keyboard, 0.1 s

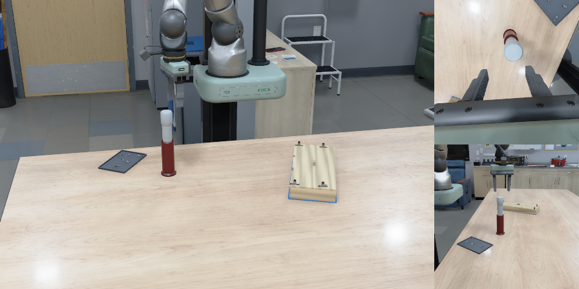R -124 528 1573, 0 100 0, -42 0 91, 60. Base. Camera 771, 0 39 92, 100 0 0

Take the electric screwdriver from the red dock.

> a7 f1 w1
